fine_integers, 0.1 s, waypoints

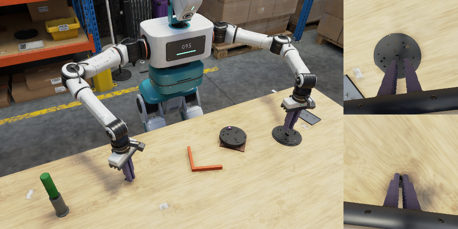R 484 -415 14, 9 7 -99, 62 -79 1, 8. L 553 348 61, 0 -1 -100, -17 -99 1, 17. Base. Camera 1163 -539 927, -69 32 -65, 42 91 0
48440,-41512,1353,-29335,-10185,-1686,835,55310,34775,6095,31216,-2660,7,1680,0,0,0

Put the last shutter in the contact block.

48420,-41456,1407,-29290,-10167,-1602,713,55786,35539,6051,31391,-1010,51,1680,2,-4,-3
